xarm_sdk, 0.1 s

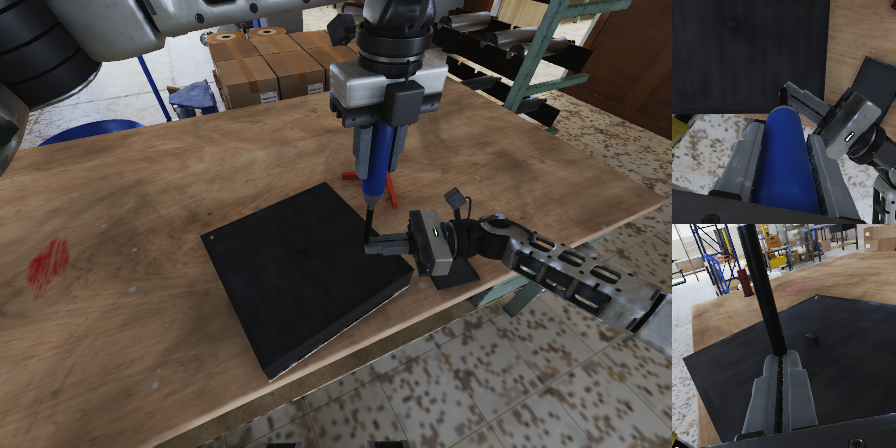R 419 -68 880, 0 99 -10, 100 0 -1, 2. L 421 -58 1052, 0 0 -100, 34 -94 -1, 31. Base. Head -1 48. Camera 119 -1 1275, 67 -1 -75, -1 -100 0
right.set_servo_cartesian([419.2, -68.0, 880.0, -176.9, -84.0, 86.7])
right.set_gripper_position(14)
left.set_servo_cartesian([421.5, -57.9, 1051.6, -179.7, 0.0, 19.8])
left.set_gripper_position(242)
base.move(0.0, 0.0, 0.0)
head.move(-0.8, 48.2)

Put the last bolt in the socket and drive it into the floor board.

right.set_servo_cartesian([419.0, -67.8, 880.8, -177.1, -84.3, 86.9])
right.set_gripper_position(0)
left.set_servo_cartesian([421.6, -57.9, 1050.2, -179.8, 0.1, 19.8])
left.set_gripper_position(4)
base.move(0.0, 0.1, 0.0)
